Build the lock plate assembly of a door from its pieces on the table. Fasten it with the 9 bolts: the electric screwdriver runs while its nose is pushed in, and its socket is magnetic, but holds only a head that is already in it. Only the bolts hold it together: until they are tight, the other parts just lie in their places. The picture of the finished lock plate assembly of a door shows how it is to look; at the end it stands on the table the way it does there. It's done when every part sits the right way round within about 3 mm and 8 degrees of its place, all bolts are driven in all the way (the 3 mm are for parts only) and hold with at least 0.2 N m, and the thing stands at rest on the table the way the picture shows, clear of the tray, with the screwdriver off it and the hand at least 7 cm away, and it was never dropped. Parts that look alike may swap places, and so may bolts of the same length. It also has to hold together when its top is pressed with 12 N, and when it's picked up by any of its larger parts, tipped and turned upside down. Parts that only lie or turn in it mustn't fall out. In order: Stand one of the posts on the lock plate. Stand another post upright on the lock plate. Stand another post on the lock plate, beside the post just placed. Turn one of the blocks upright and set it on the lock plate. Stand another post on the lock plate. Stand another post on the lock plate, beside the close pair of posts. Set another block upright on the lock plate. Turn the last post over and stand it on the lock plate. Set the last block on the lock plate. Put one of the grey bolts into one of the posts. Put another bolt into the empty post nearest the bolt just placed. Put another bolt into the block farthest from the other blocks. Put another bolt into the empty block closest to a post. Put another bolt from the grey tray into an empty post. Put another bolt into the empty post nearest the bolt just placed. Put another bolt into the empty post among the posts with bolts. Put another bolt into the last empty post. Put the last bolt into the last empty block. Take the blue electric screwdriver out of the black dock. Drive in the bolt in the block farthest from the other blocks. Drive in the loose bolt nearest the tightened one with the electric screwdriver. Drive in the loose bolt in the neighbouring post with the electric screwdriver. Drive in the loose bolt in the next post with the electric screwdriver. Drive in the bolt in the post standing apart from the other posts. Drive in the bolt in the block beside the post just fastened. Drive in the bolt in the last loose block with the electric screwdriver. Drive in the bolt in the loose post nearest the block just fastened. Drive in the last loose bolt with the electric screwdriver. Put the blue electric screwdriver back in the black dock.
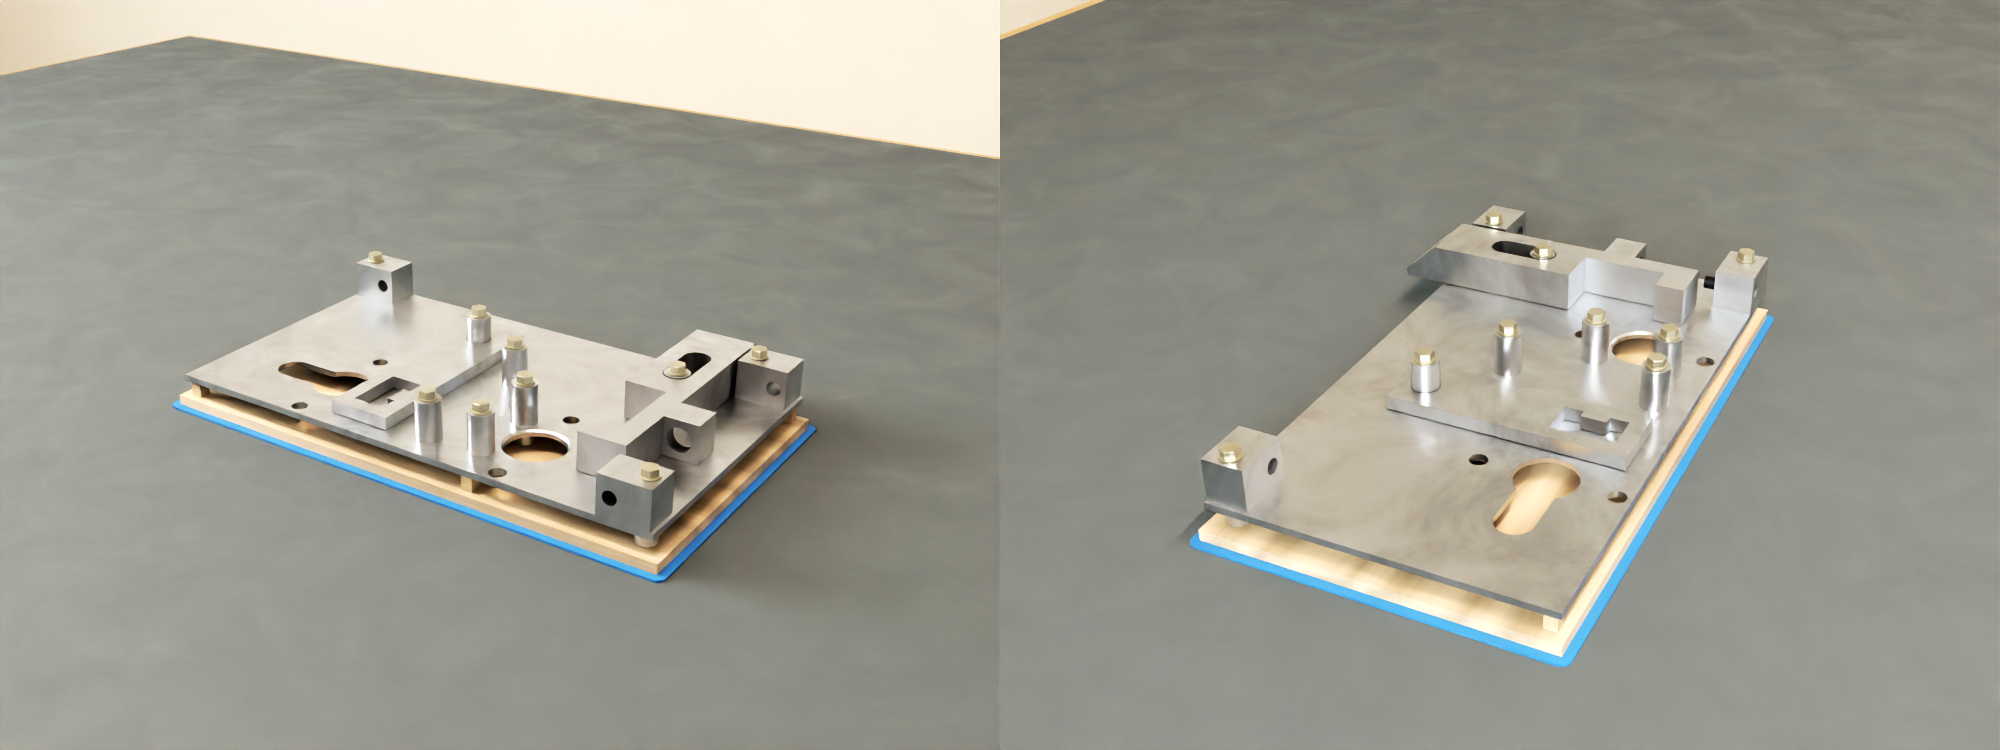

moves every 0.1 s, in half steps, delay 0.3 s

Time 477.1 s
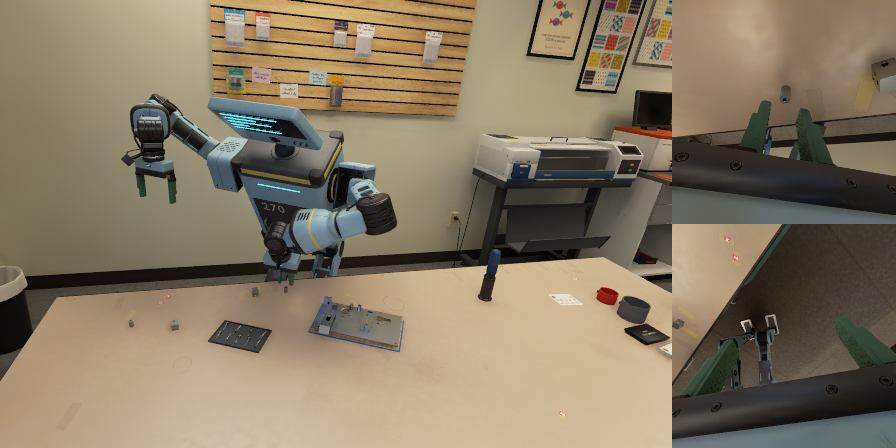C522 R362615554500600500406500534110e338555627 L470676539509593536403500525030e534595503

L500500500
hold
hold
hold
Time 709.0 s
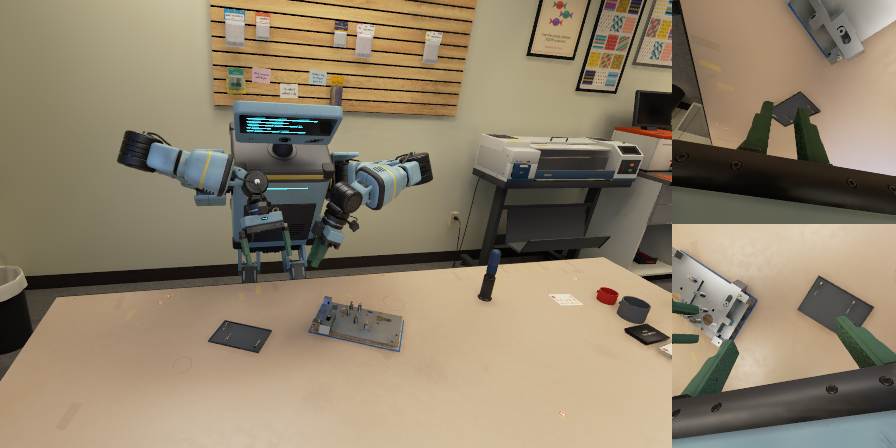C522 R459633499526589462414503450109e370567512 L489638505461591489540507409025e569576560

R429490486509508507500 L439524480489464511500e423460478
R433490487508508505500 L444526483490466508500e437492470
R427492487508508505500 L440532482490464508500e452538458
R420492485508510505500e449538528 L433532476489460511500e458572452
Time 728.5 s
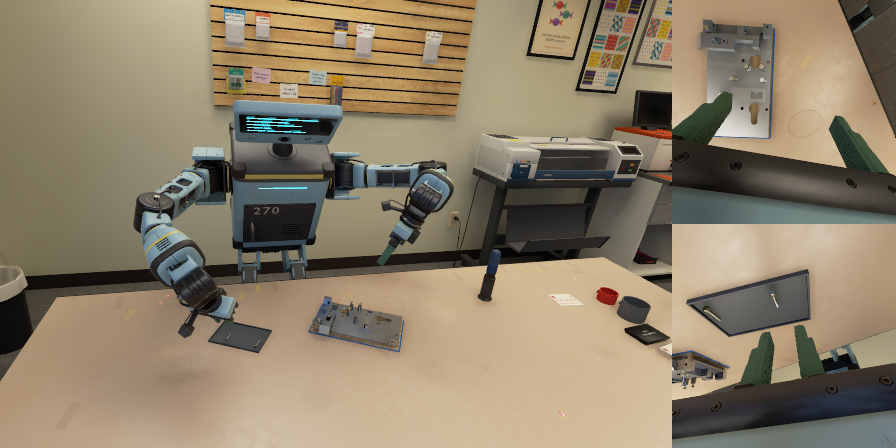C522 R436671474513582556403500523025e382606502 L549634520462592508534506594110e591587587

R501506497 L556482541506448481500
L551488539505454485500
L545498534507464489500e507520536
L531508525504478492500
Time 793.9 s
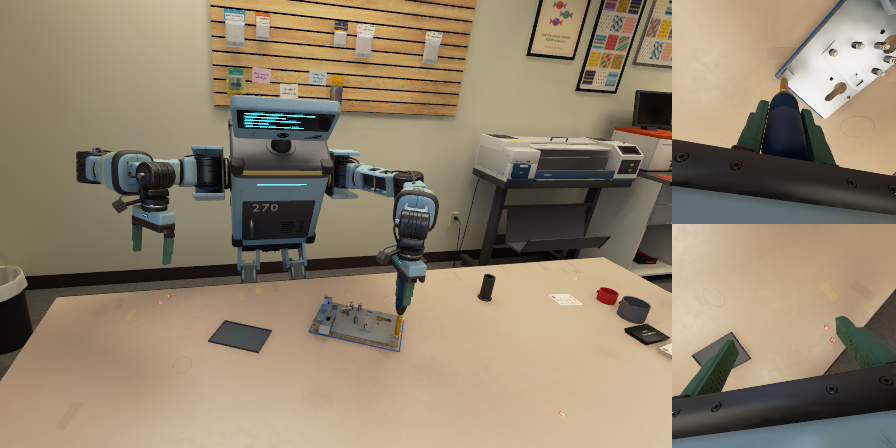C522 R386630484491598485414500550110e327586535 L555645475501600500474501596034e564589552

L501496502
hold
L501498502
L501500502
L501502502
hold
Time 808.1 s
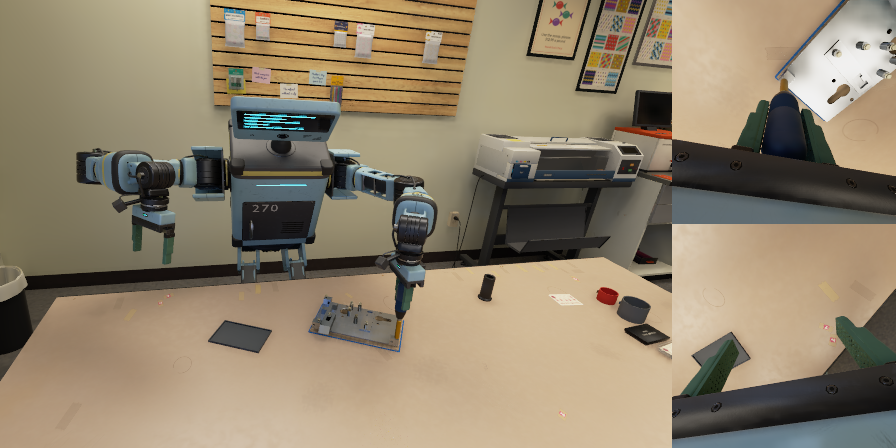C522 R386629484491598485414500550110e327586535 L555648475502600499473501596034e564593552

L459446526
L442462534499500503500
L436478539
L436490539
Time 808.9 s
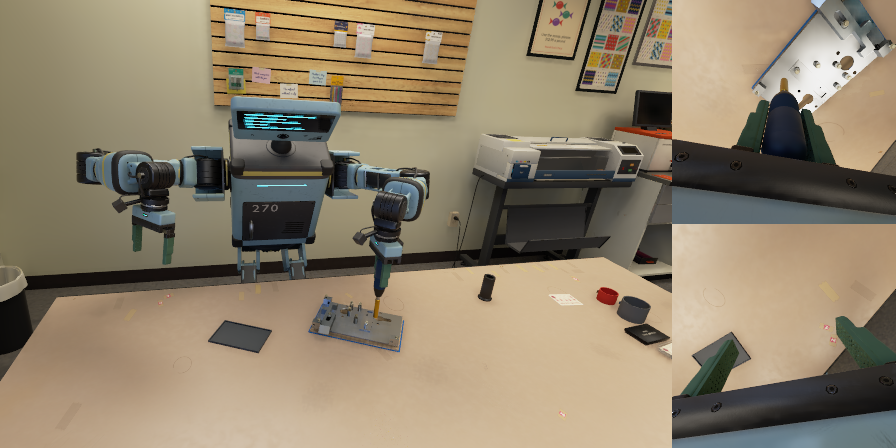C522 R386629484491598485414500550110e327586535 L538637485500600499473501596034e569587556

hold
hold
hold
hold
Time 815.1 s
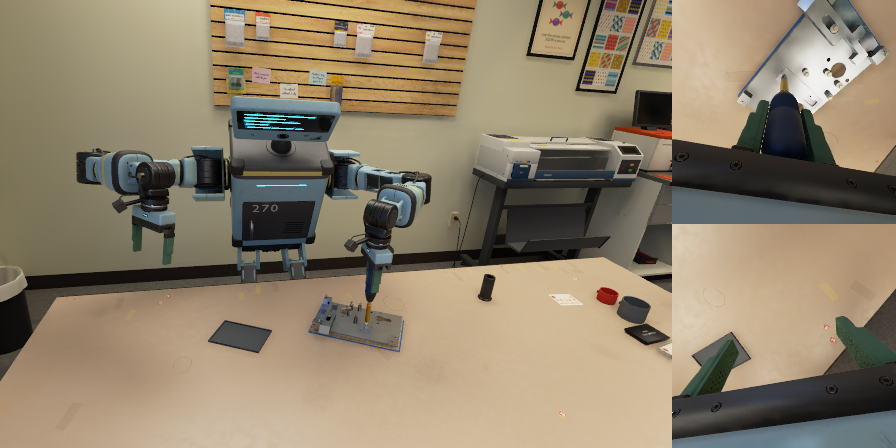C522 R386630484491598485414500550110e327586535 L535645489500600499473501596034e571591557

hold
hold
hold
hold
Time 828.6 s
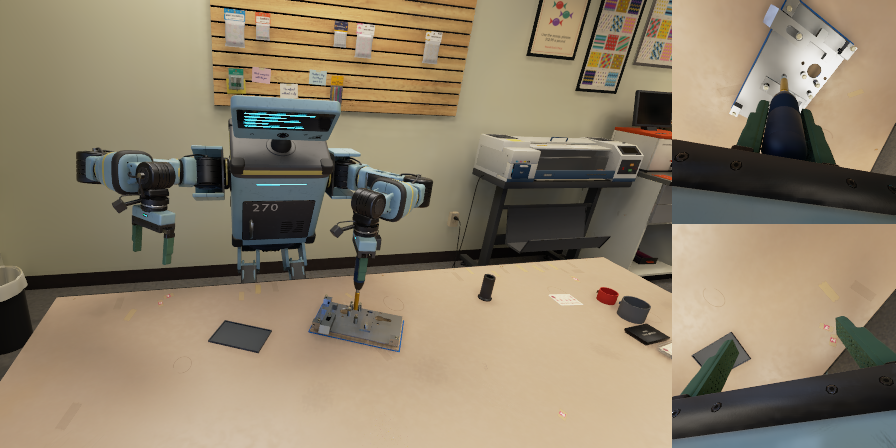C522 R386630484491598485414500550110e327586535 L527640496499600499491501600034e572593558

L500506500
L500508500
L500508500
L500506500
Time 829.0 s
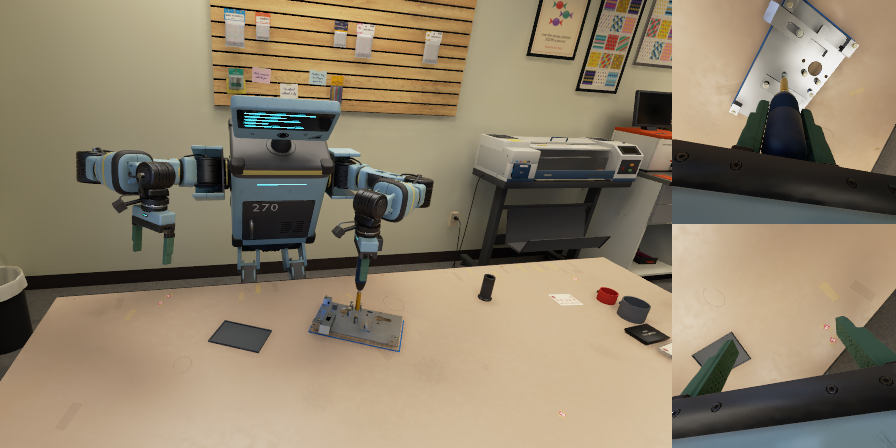C522 R386630484491598485414500550110e327586535 L528641496499600499491501600034e573594559

L498506501
L498506501
L498504501
hold
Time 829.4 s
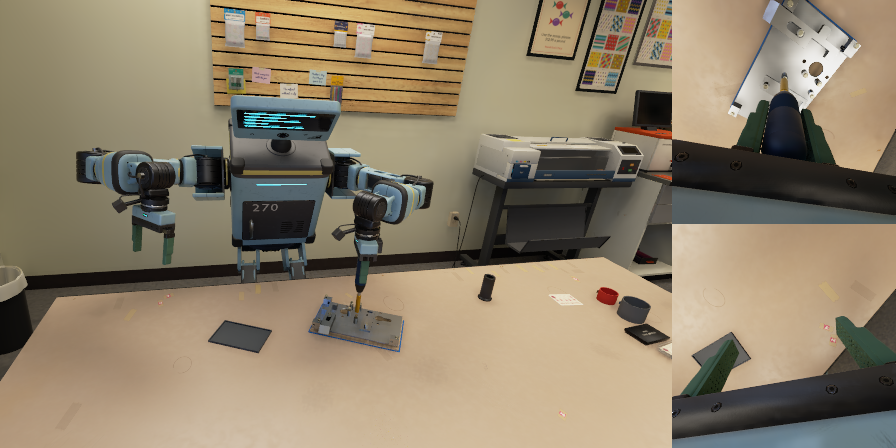C522 R386630484491598485414500550110e327586535 L528642496499600499491501600034e573595559

L501500502
hold
hold
hold
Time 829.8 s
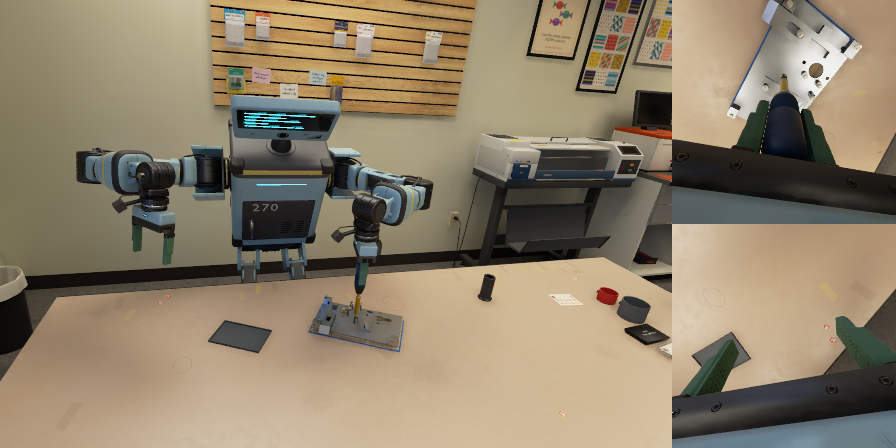C522 R386630484491598485414500550110e327586535 L528644496499600499491501600034e573595559

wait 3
L500500500
L500502500
L502504499
L502502499
L502502499
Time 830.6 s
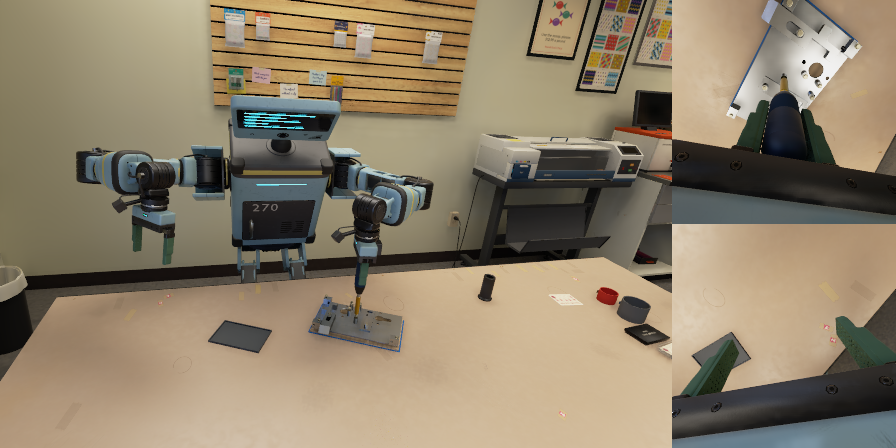C522 R386630484491598485414500550110e327586535 L528644496499600499491501600034e573595559

hold
L500502500
L500504500
L500498500
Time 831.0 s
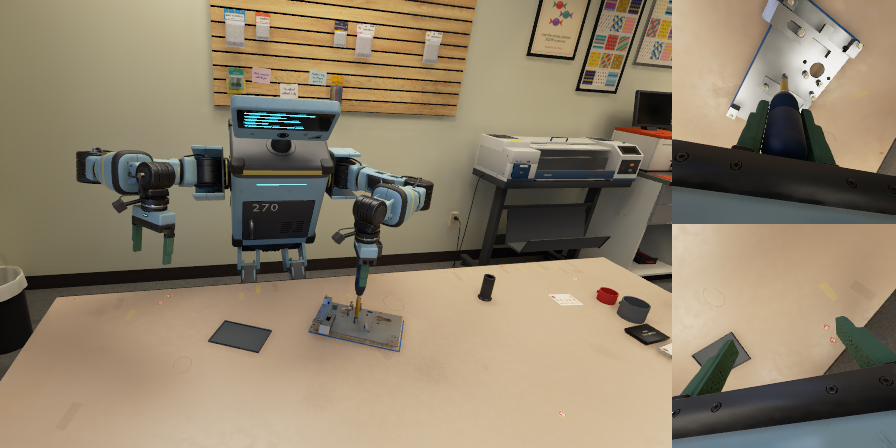C522 R386629484491598485414500550110e327586535 L528645496499600499491501600034e573596559

hold
hold
hold
hold
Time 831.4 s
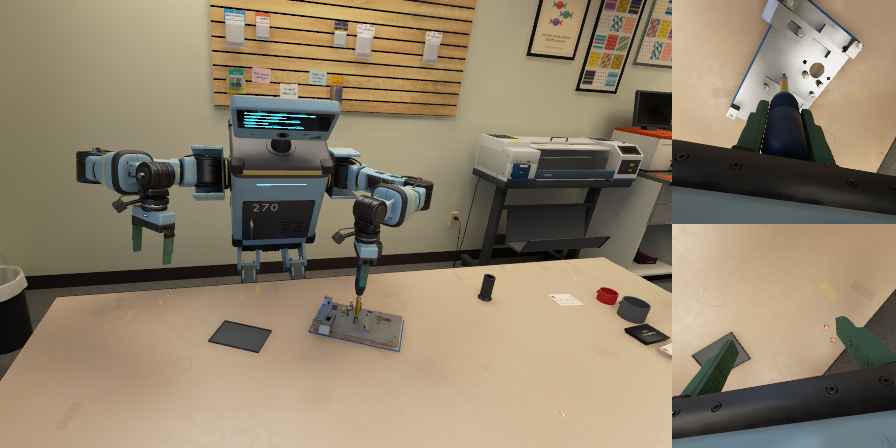C522 R386630484491598485414500550110e327586535 L528645496499600499490501600034e573596559

hold
hold
L498496501
L496494501
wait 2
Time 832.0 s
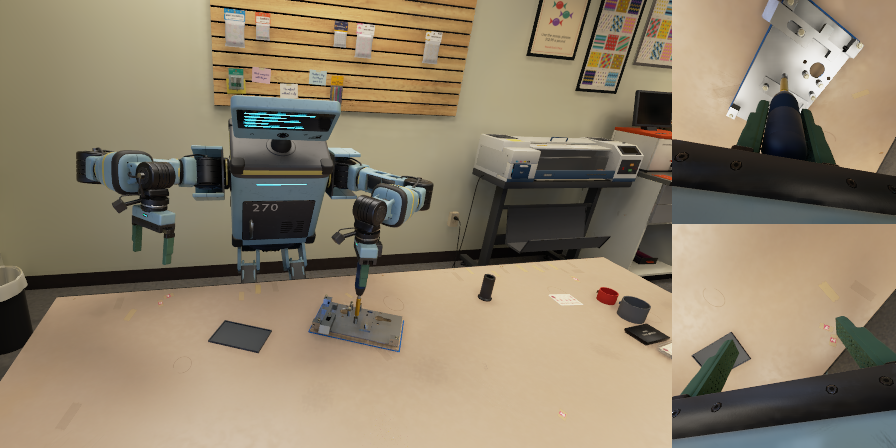C522 R386630484491598485414500550110e327586535 L528645496499600499491501600034e573596559

L500500500
L500502500
L500502500
L500502500
L501504502
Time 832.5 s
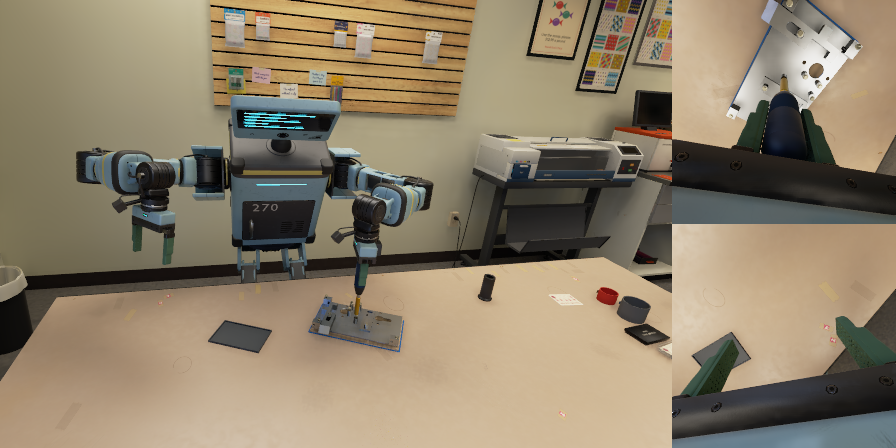C522 R386630484491598485414500550110e327586535 L528644496499600499491501600034e573596559

L500498500
hold
hold
hold
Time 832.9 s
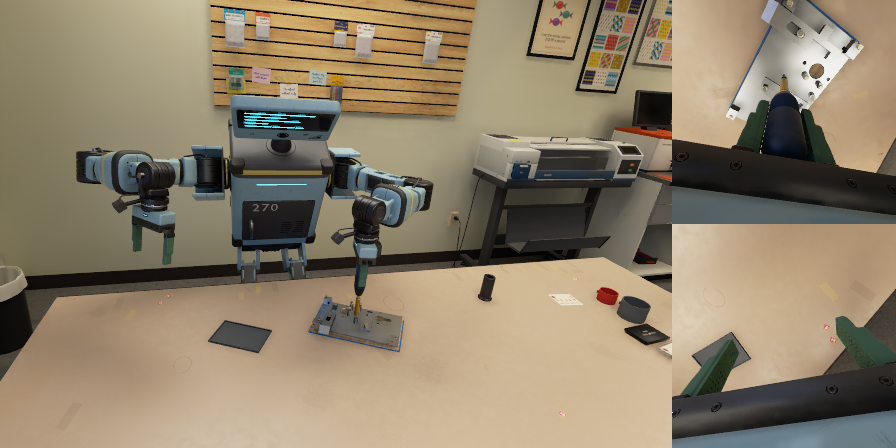C522 R386629484491598485414500550110e327586535 L528645496499600499491501600034e573596559

hold
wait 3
L501494502
L501492502
L500494500
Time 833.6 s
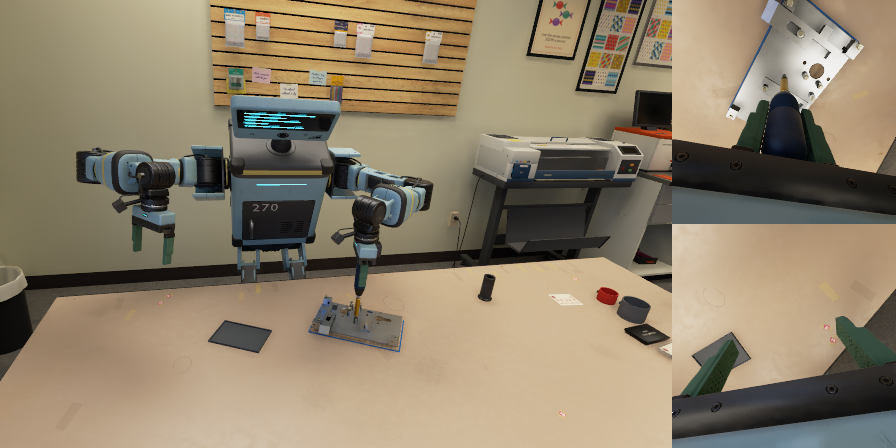C522 R386630484491598485414500550110e327586535 L528645496499600499491501600034e573596559

hold
L500500500
L500502500
L500504500
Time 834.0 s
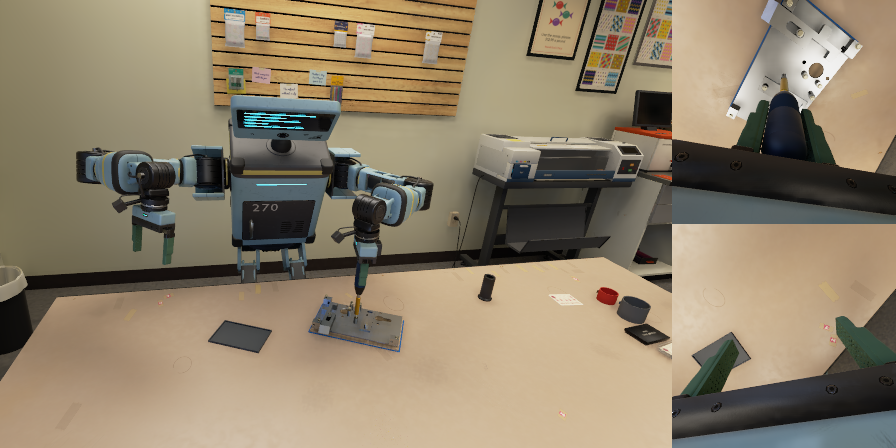C522 R386630484491598485414500550110e327586535 L528644496499600499491501600034e573596559

L500504500
L498502501
L499500503
L499500503
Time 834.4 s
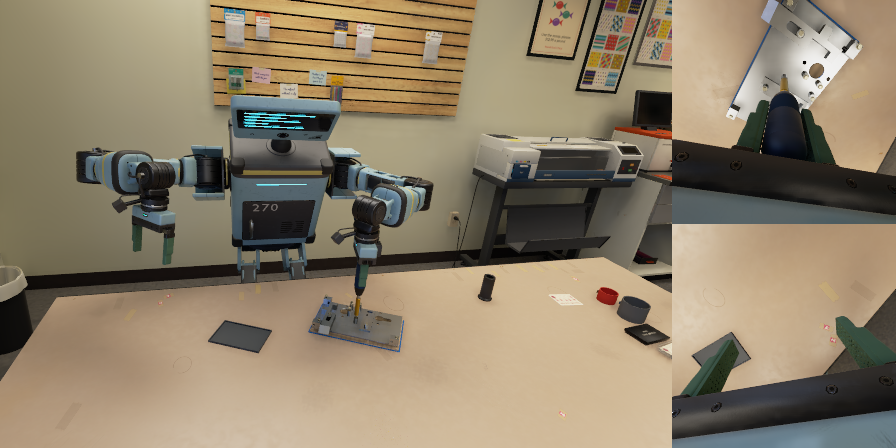C522 R386630484491598485414500550110e327586535 L528645496499600499491501600034e573596559

hold
hold
hold
hold
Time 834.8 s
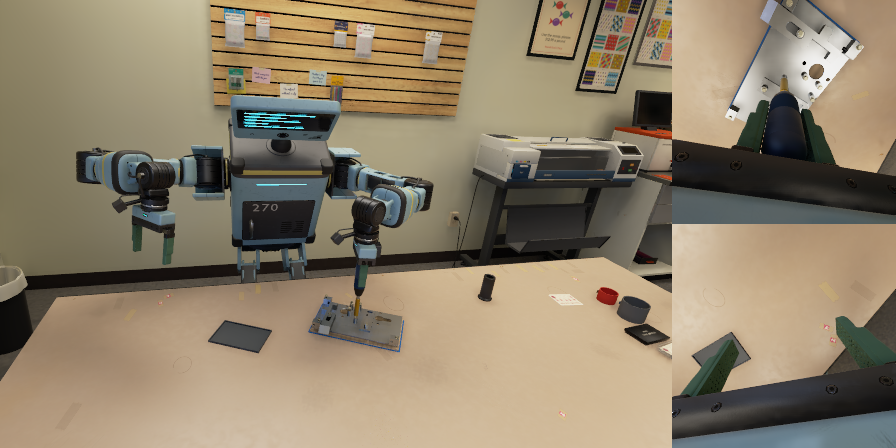C522 R386630484491598485414500550110e327586535 L527646496499600499491501600034e573596559

L500502500
L500506500
L500512500
L500514500
hold
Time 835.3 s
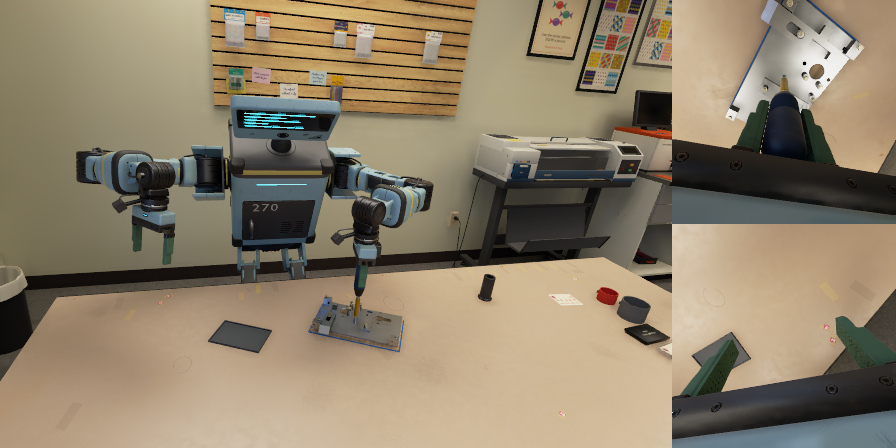C522 R386629484491598485414500550110e327586535 L527646496499600499490501600034e573596559

L500510500
hold
L500512500
hold
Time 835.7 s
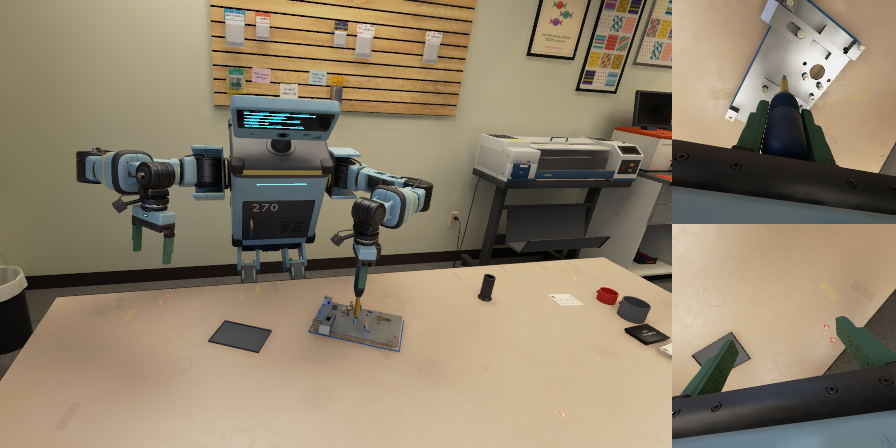C522 R386629484491598485414500550110e327586535 L527646496499600499490501600034e573597559

hold
L500512500
hold
hold
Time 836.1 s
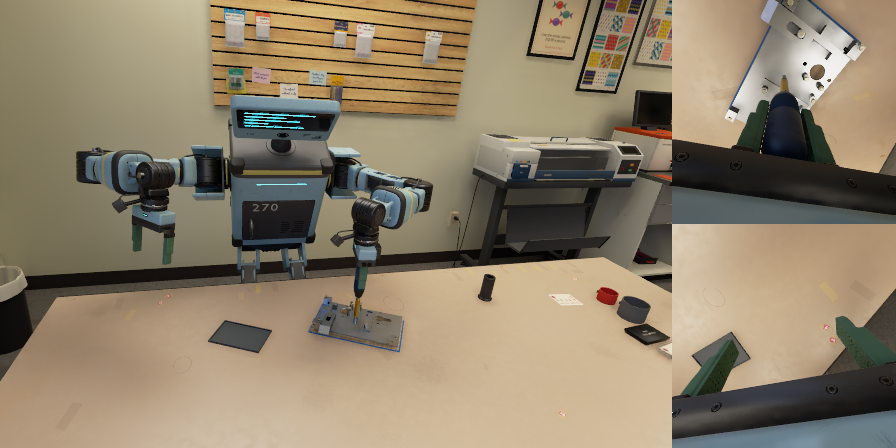C522 R386630484491598485414500550110e327586535 L527647496499600499490501600034e573597559

hold
hold
hold
hold
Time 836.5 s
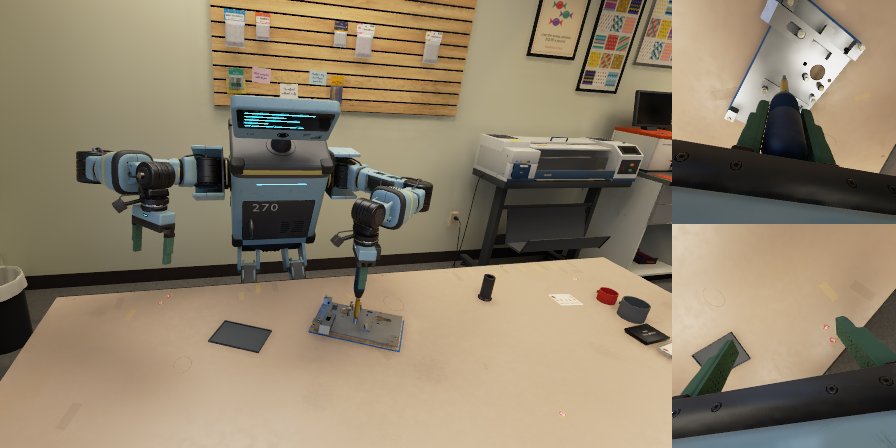C522 R386629484491598485414500550110e327586535 L527647496499600499490501600034e573597559

hold
L500510500
L500512500
hold
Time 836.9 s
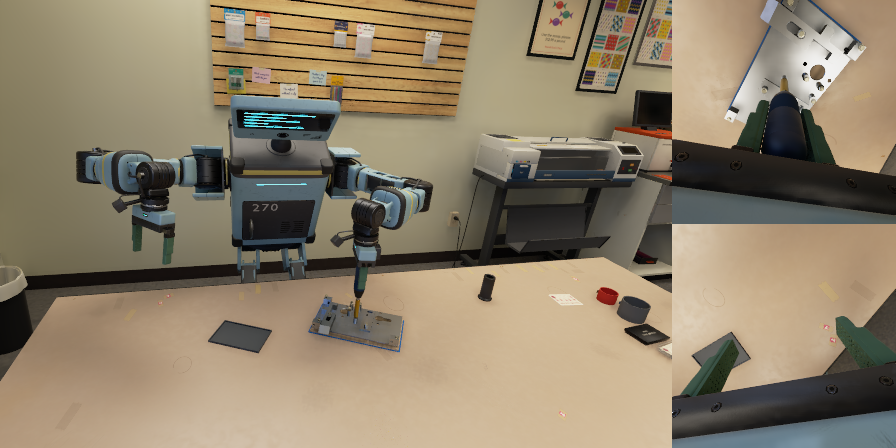C522 R386629484491598485414500550110e327586535 L527647496499600499490501600034e573597559

hold
L500512500
hold
hold
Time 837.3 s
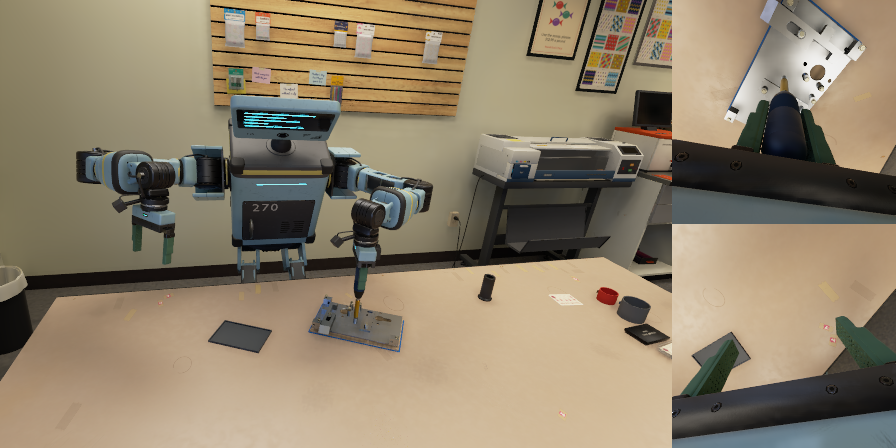C522 R386629484491598485414500550110e327586535 L527647496499600499490501600034e573597559

hold
L500512500
hold
hold
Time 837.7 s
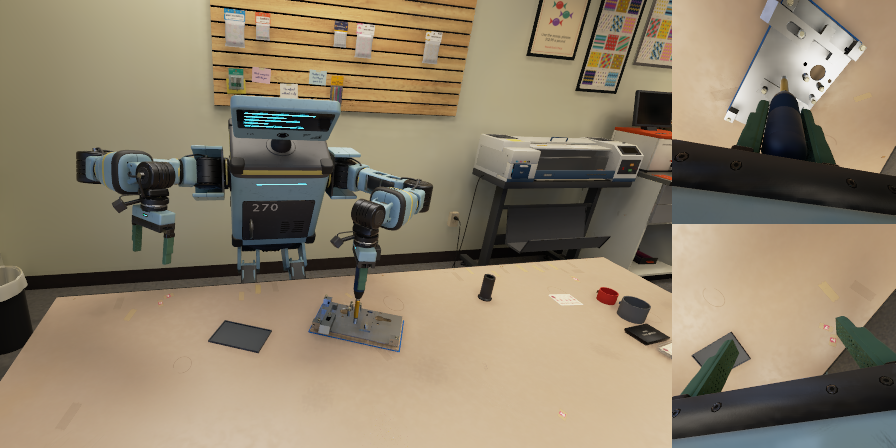C522 R386629484491598485414500550110e327586535 L527648496499600499490501600034e573597559

L500512500
hold
hold
hold
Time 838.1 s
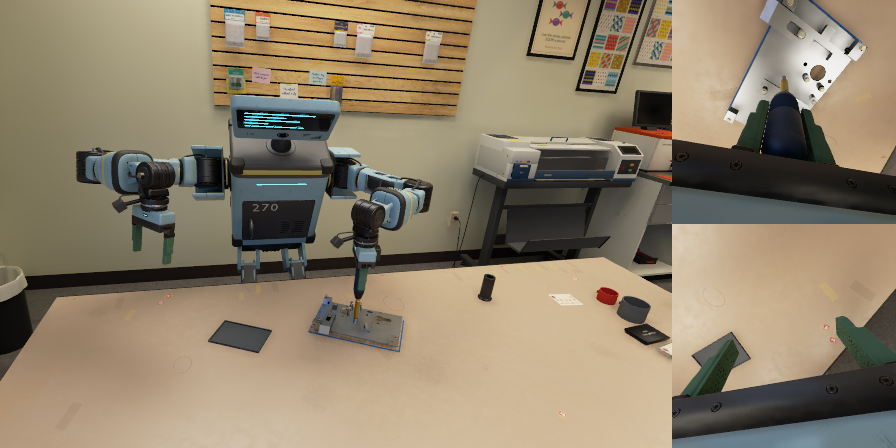C522 R386629484491598485414500550110e327586535 L527648496500600499490501600034e573598559

L500512500
hold
L500512500
hold
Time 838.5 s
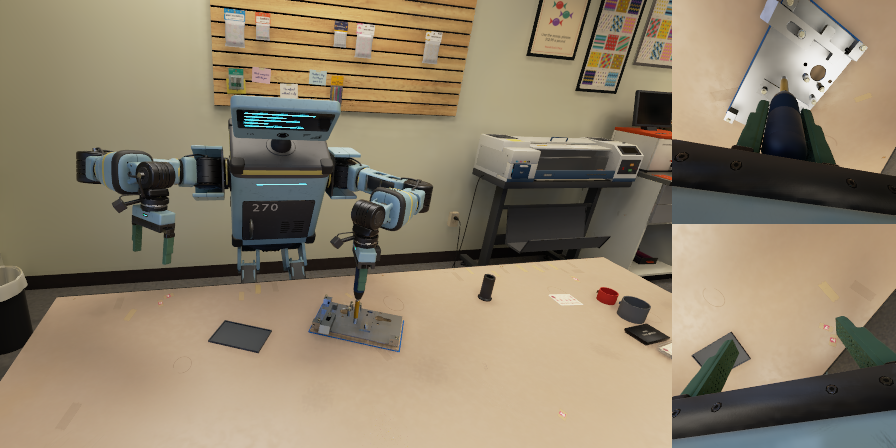C522 R386629484491598485414500550110e327586535 L527648496500600499490501600034e573598559

hold
hold
hold
hold
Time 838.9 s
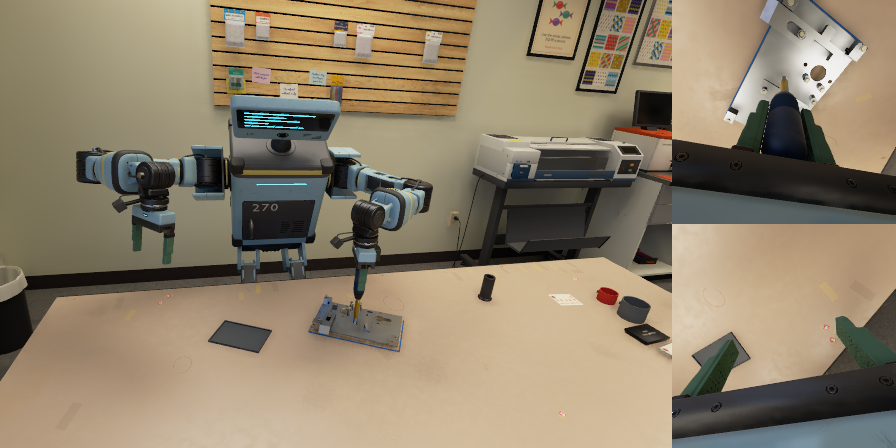C522 R386629484491598485414500550110e327586535 L527648496500600499490501600034e573598559

hold
hold
hold
Le490590497
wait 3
L501504502
L503490501
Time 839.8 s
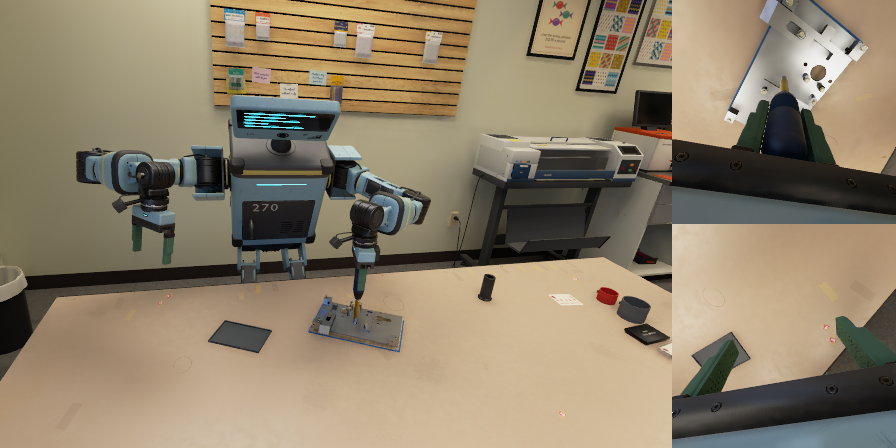C522 R386630484491598485414500550110e327586535 L527648496500600499491501600034e571607558

L498470507
L491452516e505460502
L481448529
L474464538e509466507
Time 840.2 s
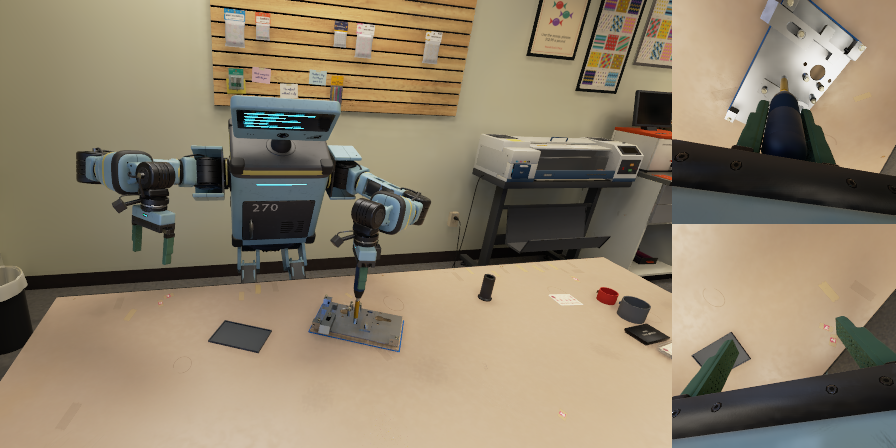C522 R386630484491598485414500550110e327586535 L527647496499600499490501600034e572608558

L477490534e512476510
L488502524
L494506513
Le503494503
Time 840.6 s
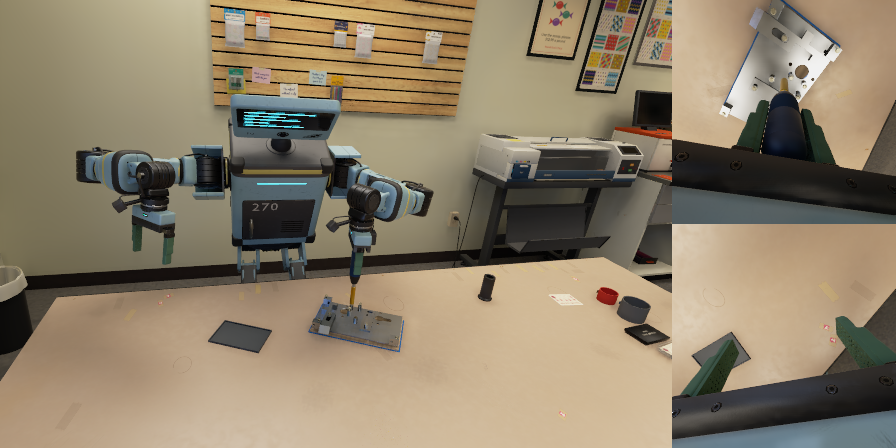C522 R386630484491598485414500550110e327585535 L523639502500600499491501600034e573601559

hold
L500498500
hold
hold
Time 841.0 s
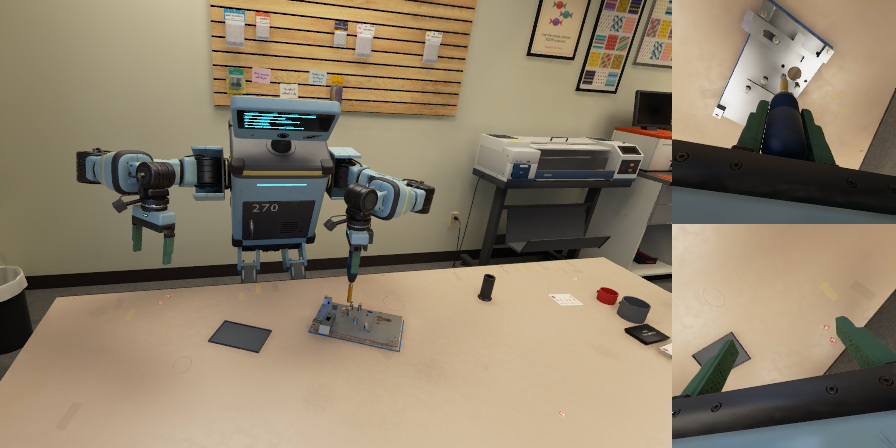C522 R386630484491598485414500550110e327586535 L522640505499600499490501600034e574599560

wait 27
L502498499
L506498500
L506500500
L502504499
L500508500
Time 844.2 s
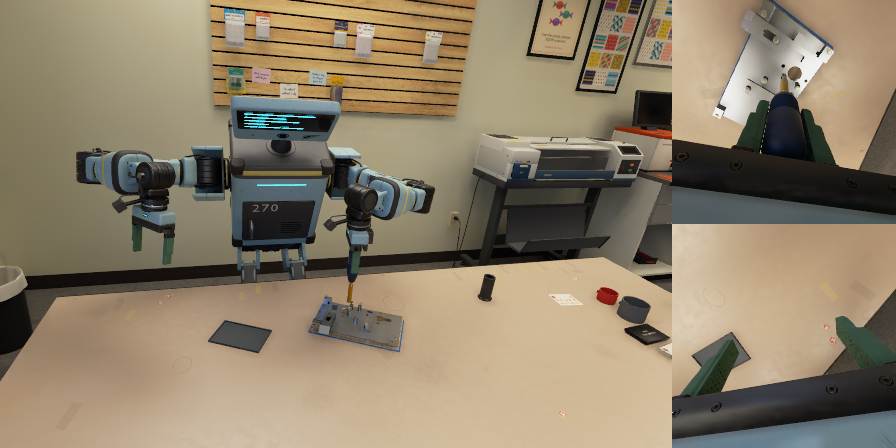C522 R386630484491598485414500550110e327586535 L522640505499600499491501600034e574599560

L500508500
L500508500
L500506500
L501506502
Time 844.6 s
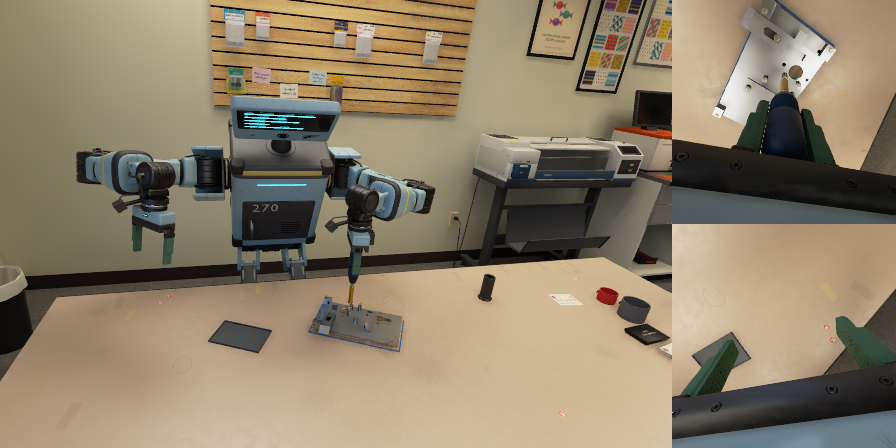C522 R386630484491598485414500550110e327586535 L523641504499600499491501600034e575599561

L501506502
L501506502
L500504500
L500502500
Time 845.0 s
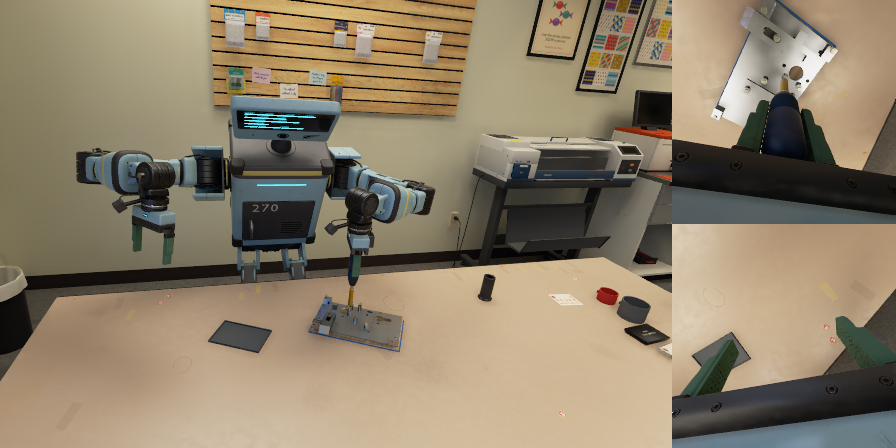C522 R386630484491598485414500550110e327586535 L523643504499600499491501600034e575600561

hold
hold
hold
hold
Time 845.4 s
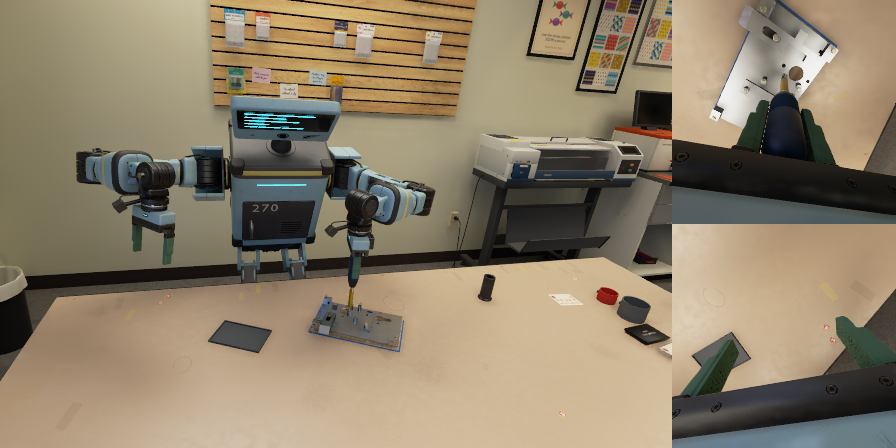C522 R386630484491598485414500550110e327586535 L523644505499600499490501600034e575601561

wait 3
L498500501
L500502500
L500502500
L498502501
L498502501
L501502502
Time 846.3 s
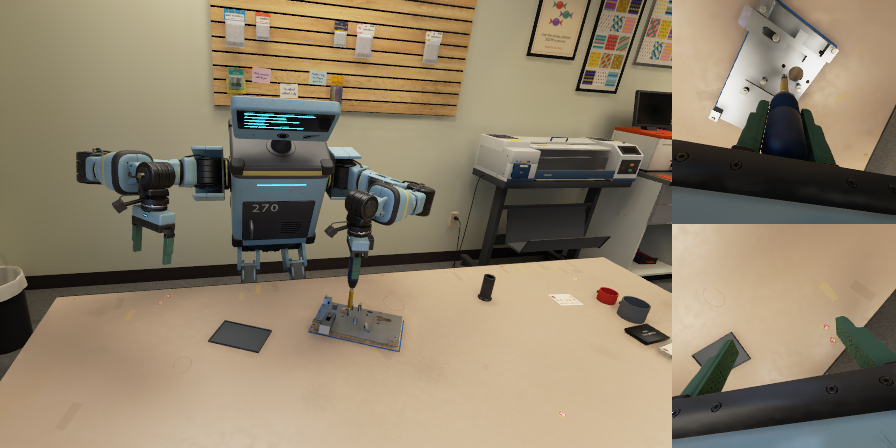C522 R386630484491598485414500550110e327586535 L523645505499600499491501600034e575601561

L500498500
hold
hold
hold
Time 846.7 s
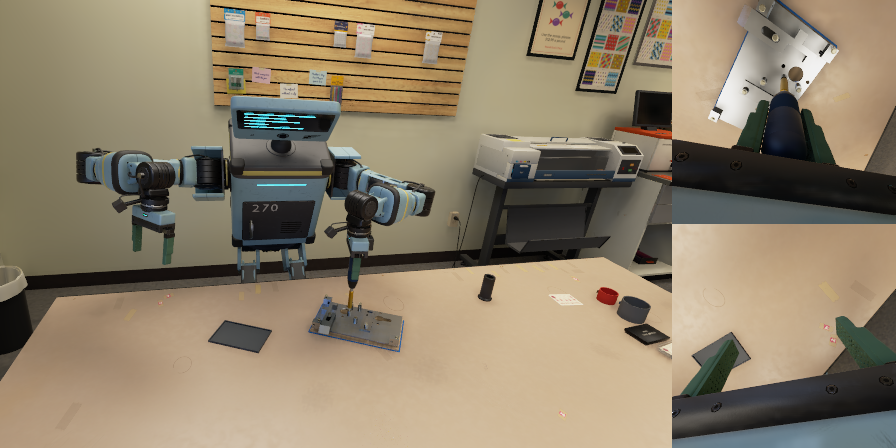C522 R386630484491598485414500550110e327586535 L523645505499600499490501600034e575602561

hold
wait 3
L502496499
hold
hold
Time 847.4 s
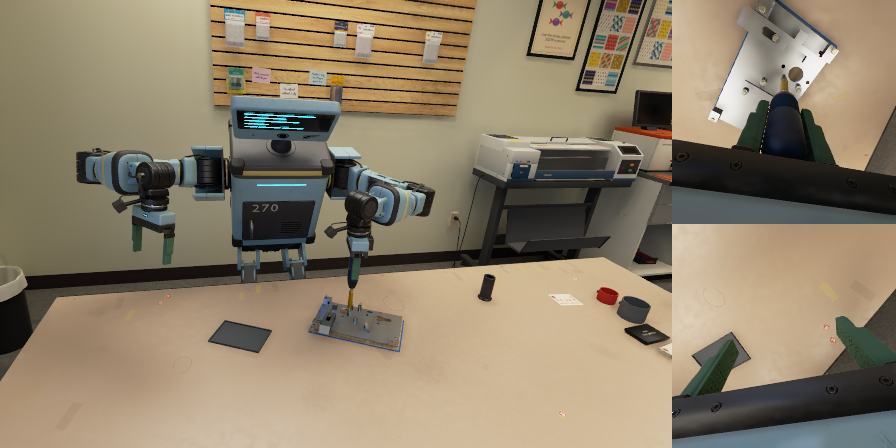C522 R386630484491598485414500550110e327586535 L523645505499600499490501600034e575602561

L501500502
hold
L500502500
L500502500
hold
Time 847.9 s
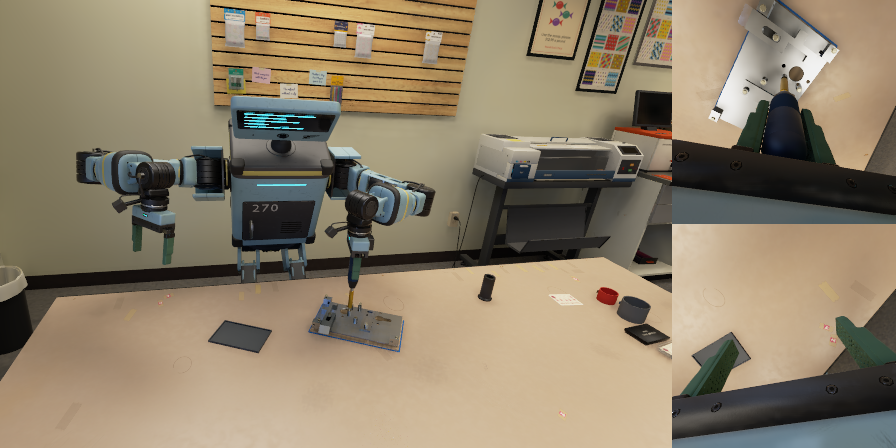C522 R386630484491598485414500550110e327586535 L523645505499600499490501600034e575601561

L500498500
hold
hold
hold
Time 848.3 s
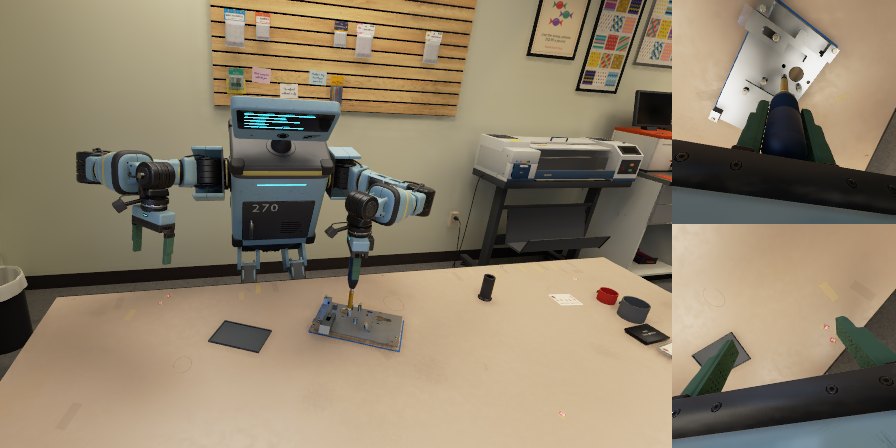C522 R386630484491598485414500550110e327586535 L523645505499600499490501600034e575602561

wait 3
L500500500
L500506500
L501512502
L501514502
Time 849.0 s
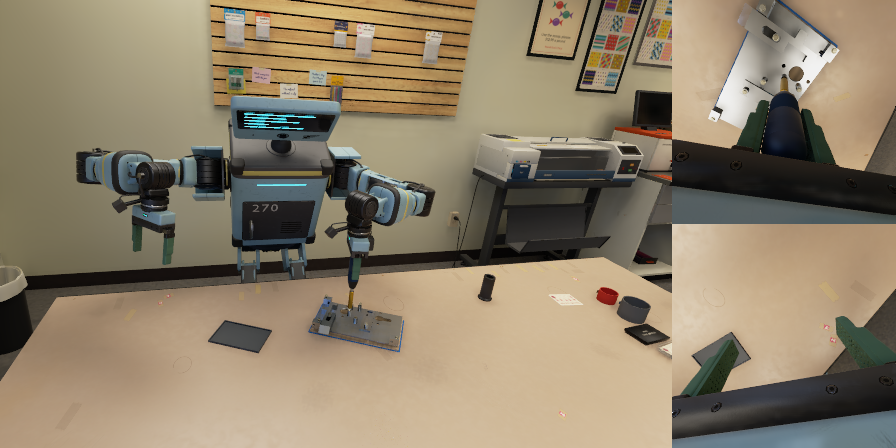C522 R386630484491598485414500550110e327586535 L523645505499600499490501600034e575602561

hold
hold
L500508500
L500510500
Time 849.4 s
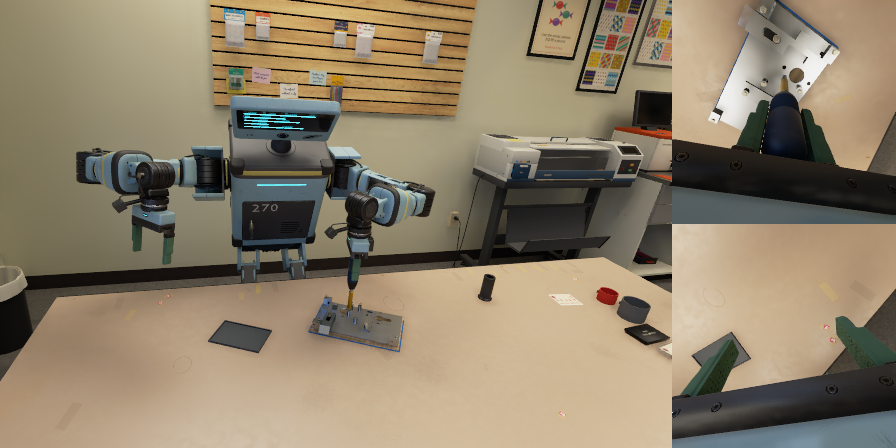C522 R386629484491598485414500550110e327586535 L523646505499600498490501600034e575602561

hold
L502510499
hold
L500510500
